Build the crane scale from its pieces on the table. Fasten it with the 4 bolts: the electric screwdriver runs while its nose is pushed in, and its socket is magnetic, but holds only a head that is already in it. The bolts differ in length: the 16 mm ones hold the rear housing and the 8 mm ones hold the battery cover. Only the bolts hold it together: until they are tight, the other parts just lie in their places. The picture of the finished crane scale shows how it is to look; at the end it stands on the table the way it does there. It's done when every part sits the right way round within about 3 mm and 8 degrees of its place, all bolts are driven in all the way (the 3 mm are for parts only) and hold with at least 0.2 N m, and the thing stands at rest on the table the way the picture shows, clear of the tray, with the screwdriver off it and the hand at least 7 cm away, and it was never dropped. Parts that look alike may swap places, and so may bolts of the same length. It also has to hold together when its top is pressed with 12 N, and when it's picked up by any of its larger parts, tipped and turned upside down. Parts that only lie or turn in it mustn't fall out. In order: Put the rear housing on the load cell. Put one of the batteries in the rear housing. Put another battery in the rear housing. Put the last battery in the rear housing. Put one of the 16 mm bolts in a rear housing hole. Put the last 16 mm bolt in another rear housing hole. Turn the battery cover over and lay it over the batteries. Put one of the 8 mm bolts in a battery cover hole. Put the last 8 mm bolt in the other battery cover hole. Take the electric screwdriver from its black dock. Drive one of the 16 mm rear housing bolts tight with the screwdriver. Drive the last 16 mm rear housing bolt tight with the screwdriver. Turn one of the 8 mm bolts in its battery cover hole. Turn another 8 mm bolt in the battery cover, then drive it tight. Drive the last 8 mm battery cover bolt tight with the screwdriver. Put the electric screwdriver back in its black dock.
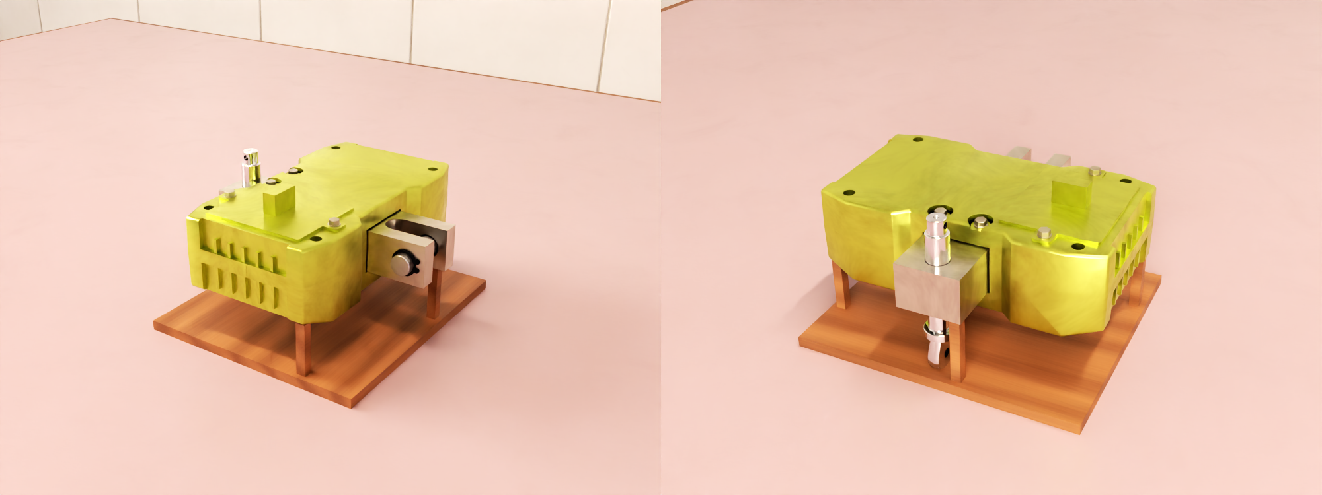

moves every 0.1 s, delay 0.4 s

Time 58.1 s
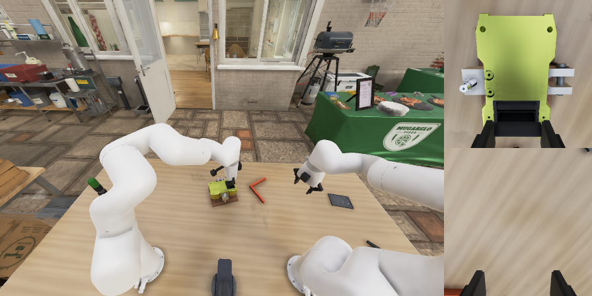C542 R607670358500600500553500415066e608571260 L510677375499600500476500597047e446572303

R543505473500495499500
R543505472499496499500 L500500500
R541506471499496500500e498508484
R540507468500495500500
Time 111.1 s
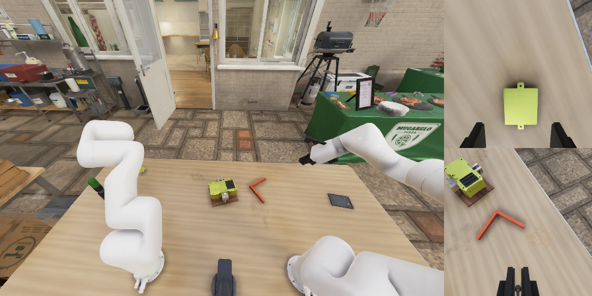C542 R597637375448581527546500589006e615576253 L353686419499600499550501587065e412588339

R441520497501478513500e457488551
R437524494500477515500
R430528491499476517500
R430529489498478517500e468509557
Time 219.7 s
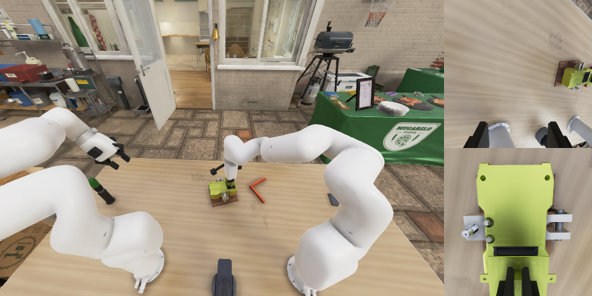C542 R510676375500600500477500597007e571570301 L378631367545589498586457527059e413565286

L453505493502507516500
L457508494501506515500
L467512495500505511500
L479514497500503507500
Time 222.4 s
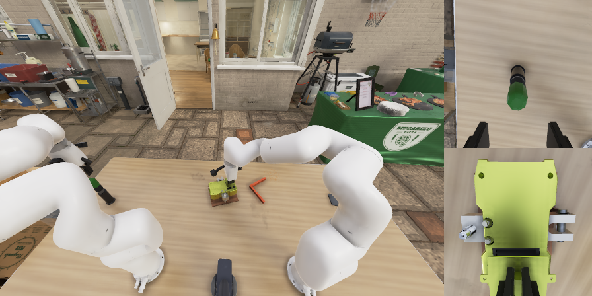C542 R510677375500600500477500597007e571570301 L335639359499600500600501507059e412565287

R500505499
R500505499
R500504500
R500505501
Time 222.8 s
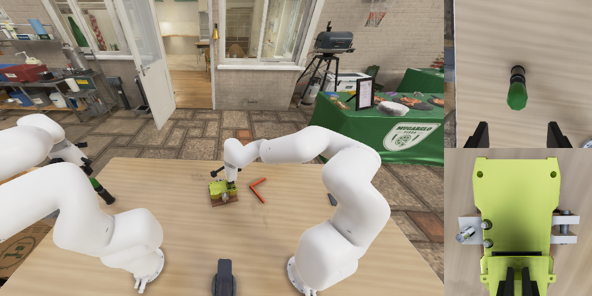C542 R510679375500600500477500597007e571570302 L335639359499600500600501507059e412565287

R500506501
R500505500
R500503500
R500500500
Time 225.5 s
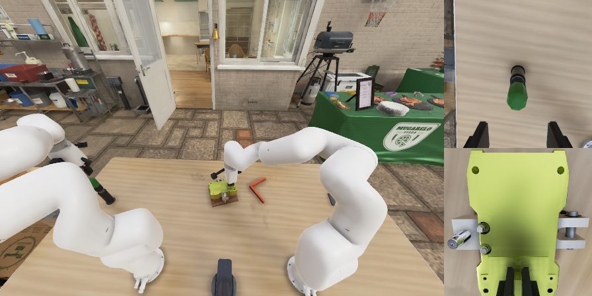C542 R511683375500600500477500597007e571571303 L335639359499600500600501507059e412565287

R500500500500499499514
R500500500500499499513
R500500500500500500500
R500500500
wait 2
R500499500
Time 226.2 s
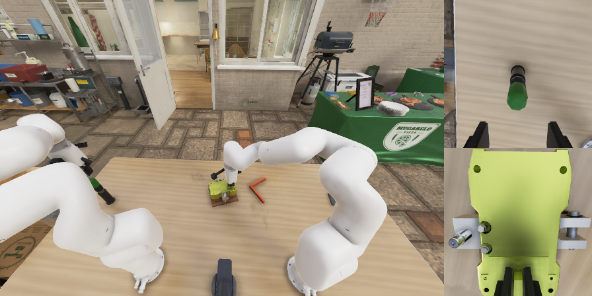C542 R511683375501600500476500597015e570571303 L335639359499600500600501507059e412565287

R500496500
R500490501
R500484501
R500480500
R499477499
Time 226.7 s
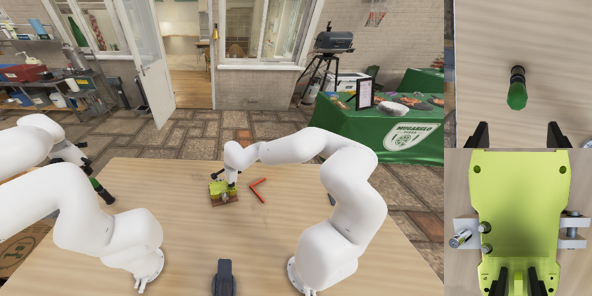C542 R511682375500600500476500597020e571571303 L335639359499600500600501507059e412565287

R500480499
R500487500
R500494500
hold
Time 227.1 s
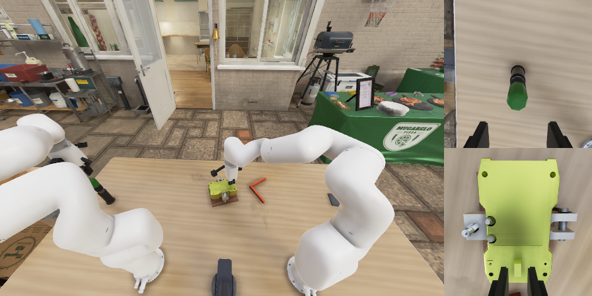C542 R511675375500600500476500597020e572570300 L335639359499600500600501507059e412565287

R500499500
hold
hold
hold
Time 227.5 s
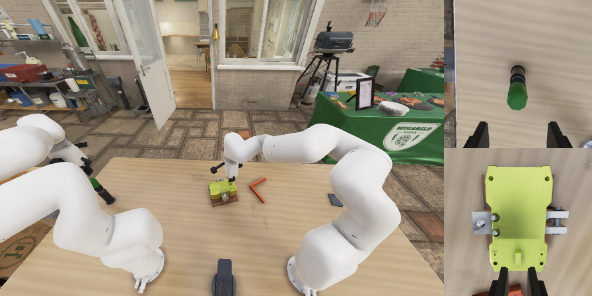C542 R511670375500600501476500597020e572569297 L335639359499600500600501507059e412565287

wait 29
R500499500
R502497500500502500500
R506495500500505500492
R515494499500512500500
R524494498499519500500
R533494498499527500500
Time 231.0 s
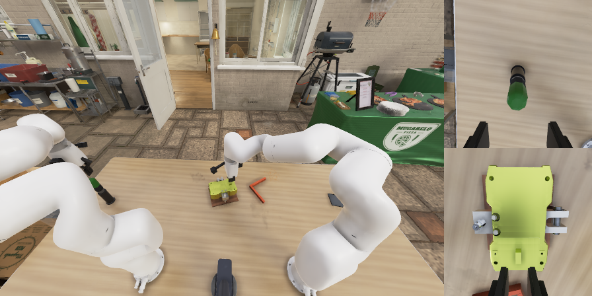C542 R511670375500600500476500597020e572569297 L335639359499600500600501507059e412565287

R539497496499531500500
R543499496499534499500
R542500496498535499500
R542502496498534499500
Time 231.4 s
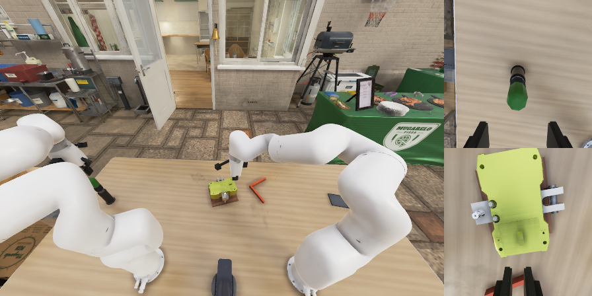C542 R518667374500600500498500600012e574567293 L335639359499600500600501507059e412565287

R543503496499534499500
R543504496499534499500
R546505496499536499500
R545504497499535499500
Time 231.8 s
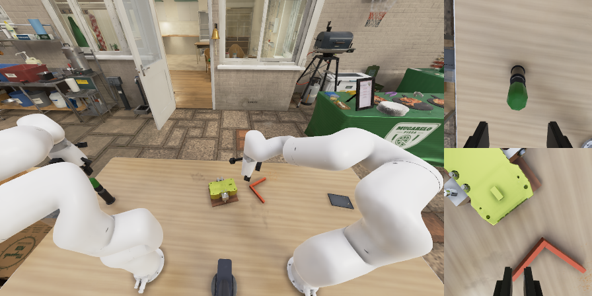C542 R536667372501600498547502588012e578565285 L335639359499600500600501507059e412565287

R542503498499534498500
R543505498499535498500
R542505498499534498500
R544505496499535498500
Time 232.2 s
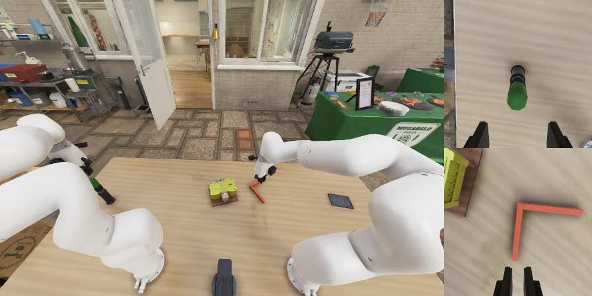C542 R555669370501600496585501553012e581565279 L335639359499600500600501507059e412565287

R542504496499534498500
R543504497499534498500
R544505496499534497500
R543506497499534497500
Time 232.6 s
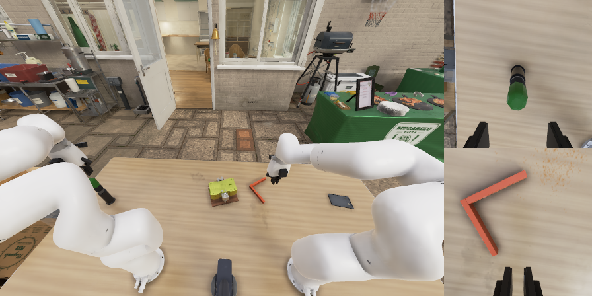C542 R573671369501600494600499504012e582565277 L335639359499600500600501507059e412565287

R544506497499535497500
R544506497499535497500
R542504497500533497500
R542505496499534497500
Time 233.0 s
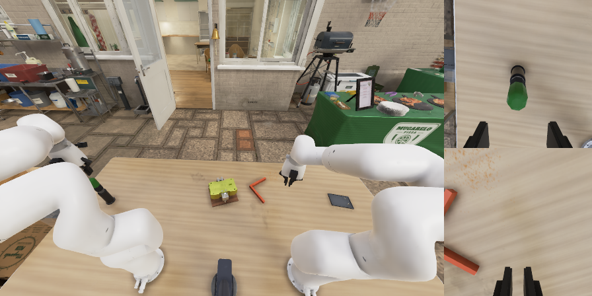C542 R592673368501600493589496455012e583565276 L335639359499600500600501507059e412565287

R543506496499535497500
R542506498499534496500
R542507498499534496500
R543507498500534496500
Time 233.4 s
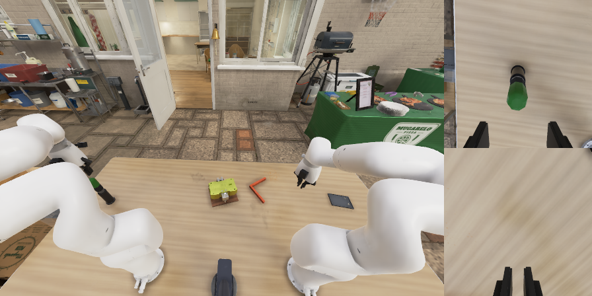C542 R610675366501600491555492417012e585565280 L335639359499600500600501507059e412565287

R543508496500534496500
R543508497500534496500
R542508496499534496500
R544509495499535496500
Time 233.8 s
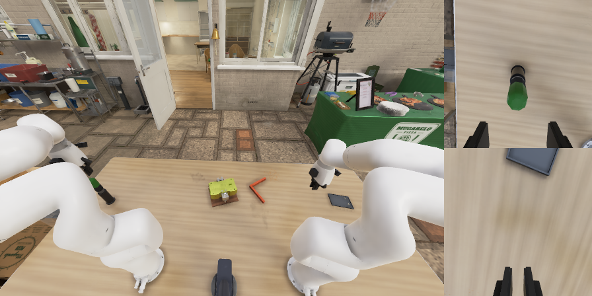C542 R629678365501599489506489401012e588566286 L335639359499600500600501507059e412565287

R542509495500534495500
R544510495500534495500
R544511496500534495500
R543512497499535495500
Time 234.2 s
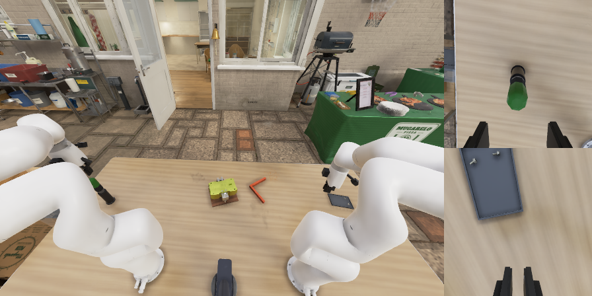C542 R647681363501599488456490411012e594567293 L335639359499600500600501507059e412565287

R541514496499534495500
R538515497500530496500
R533516497500525496500
R524516498500518497500
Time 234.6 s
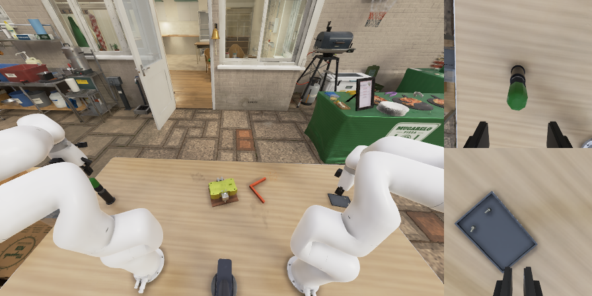C542 R666686361501599487417494445012e600571302 L335639359499600500600501507059e412565287

R514514500500511498500
R506511500500505498500
R501506501501501499500
hold
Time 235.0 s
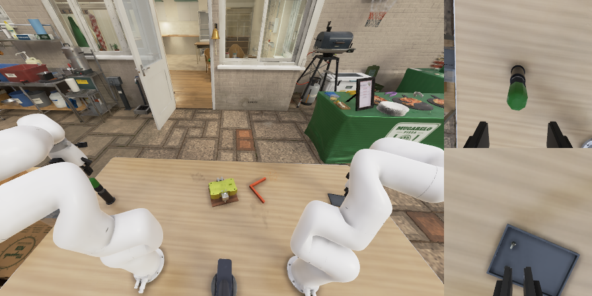C542 R681692360501599485401499484012e607578311 L335639359499600500600501507059e412565287

R500501500500500500500
hold
hold
hold
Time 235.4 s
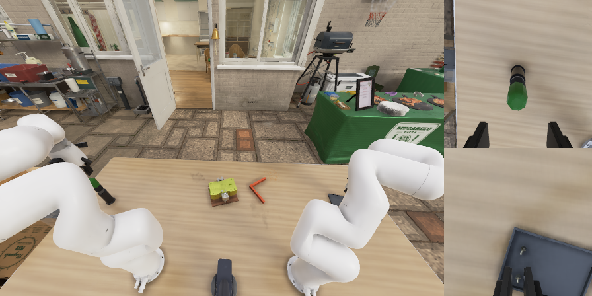C542 R683696360502599485400500491012e610581315 L335639359499600500600501507059e412565287

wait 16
R500501500
R500503500
R500505500
R500505501
R500505501
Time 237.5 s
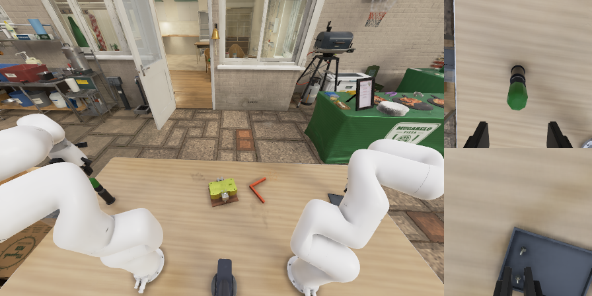C542 R683696360502599485400500491012e610581315 L335639359499600500600501507059e412565287

R500505501
R500506500
R500505500
R500505499
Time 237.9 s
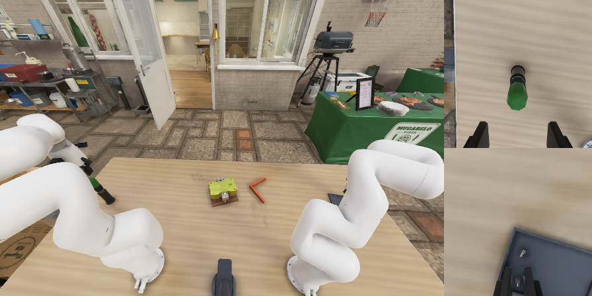C542 R683698360502599485400500491012e610581315 L335639359499600500600501507059e412565287

R499506499
R499506499
R500504500
R500500500
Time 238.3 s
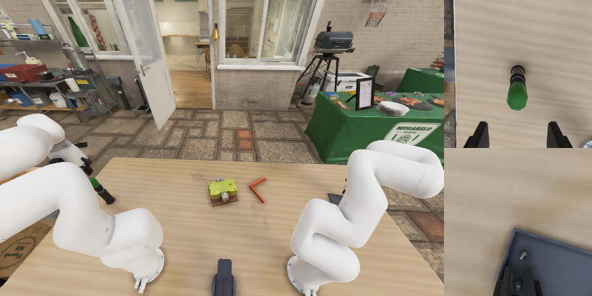C542 R683700360502599485400500491012e611582316 L335639359499600500600501507059e412565287

hold
hold
hold
hold
hold
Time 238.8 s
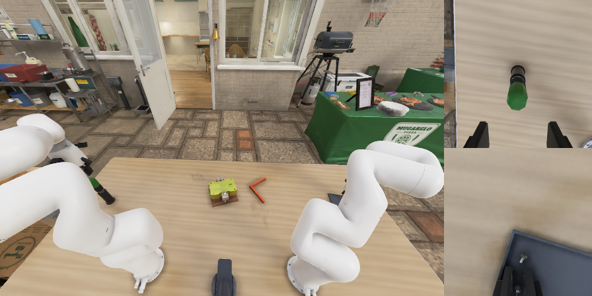C542 R683702360502599485400500491012e611583317 L335639359499600500600501507059e412565287

hold
hold
hold
hold
hold
hold
hold
hold
R500500500500500500488
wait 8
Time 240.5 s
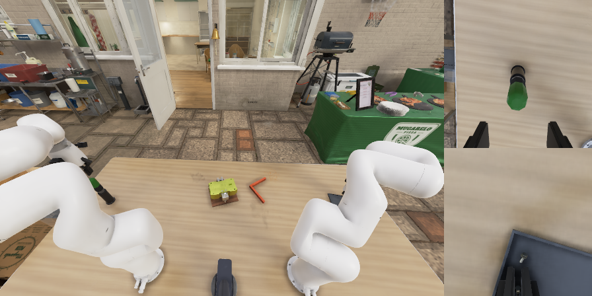C542 R683702360502599485400500491007e611583317 L335639359499600500600501507059e412565287

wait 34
R500498500
R500495500
R498490500500498501500
R492485500500494503500
R484482501500487506500
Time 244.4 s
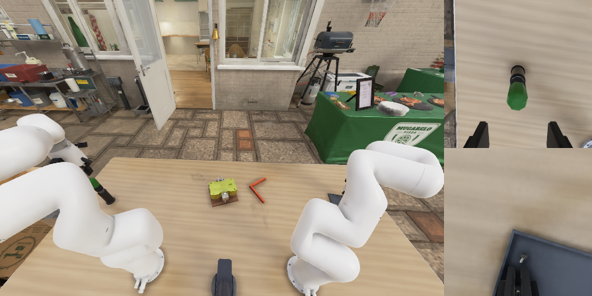C542 R683702360502599485400500491006e611583317 L335639359499600500600501507059e412565287

R474482502500480510500
R465484502501474513500
R461485501503470514500
R458487500505468515500
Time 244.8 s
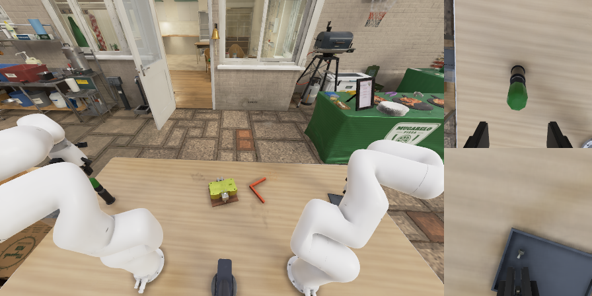C542 R682698360501599486401499487006e610581315 L335639359499600500600501507059e412565287

R457490501506469516500
R456491501507468516500
R457490501508468515500
R457490502510469515500
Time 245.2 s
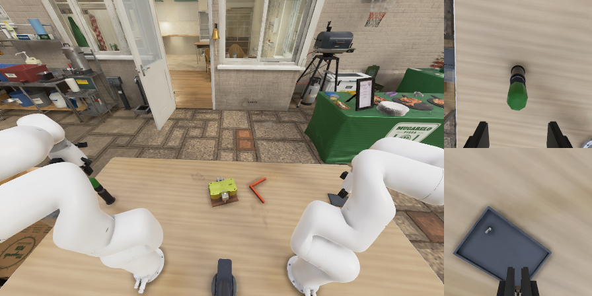C542 R668691361489598486414484452006e607576308 L335639359499600500600501507059e412565287

R457491502511469515500
R458492501512471515500
R458492501513470515500
R459493501514471514500
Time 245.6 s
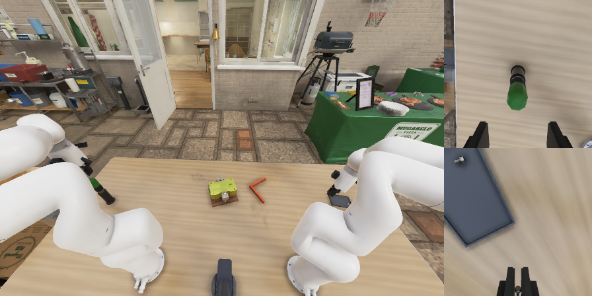C542 R650686361474596487450475417006e603572303 L335639359499600500600501507059e412565287

R458493502515472514500
R458493502517473514500
R458493501518473515500
R458493500519473514500
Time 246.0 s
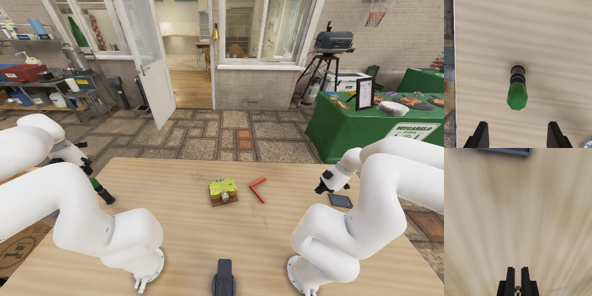C542 R631683362459591489497486401006e600570298 L335639359499600500600501507059e412565287

R458493501520474514500
R457493502522475514500
R458493502523476514500
R459494503523477513500
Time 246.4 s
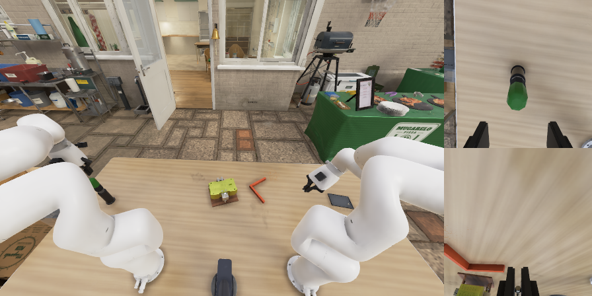C542 R613680363445583490538514409006e597569296 L335639359499600500600501507059e412565287

R457495501524477513500
R458494501525478513500
R459493501526480513500
R458494500527481513500
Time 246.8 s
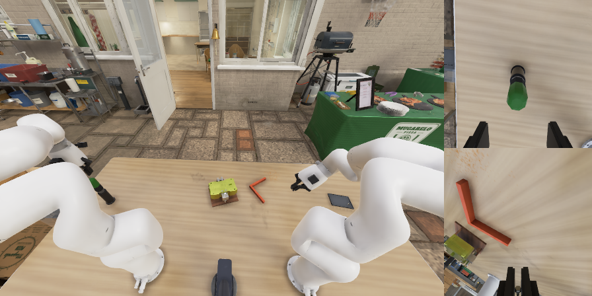C542 R595676364433574492562549438006e594568294 L335639359499600500600501507059e412565287

R457494500528481513500
R458494501528482513500
R459495502529484513500
R458496502530485513500
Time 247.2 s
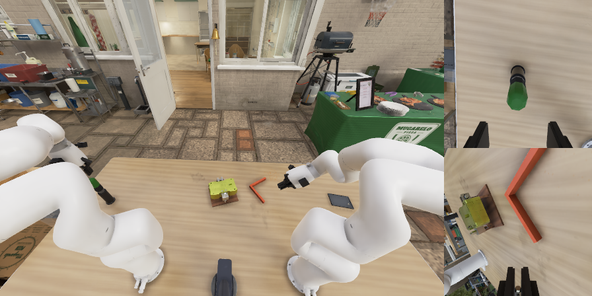C542 R577674364422563493563576483006e592567293 L335639359499600500600501507059e412565287

R460497502530486512500
R460497501531487512500
R460497501531489512500
R459497501532490512500
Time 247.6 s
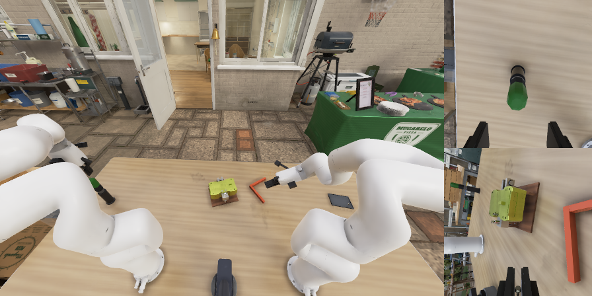C542 R558671364413549494545583533006e590567294 L335639359499600500600501507059e412565287

R458498501532491512500
R459499501532492512500
R461500501532494511500
R467504501528496509500e506509520
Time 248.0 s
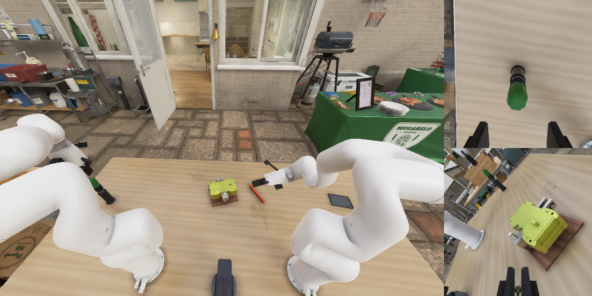C542 R541670365406535496520564574006e590568298 L335639359499600500600501507059e412565287

R473510500522497507500
R483514502515499505500
R490517501508499503500
R496517500
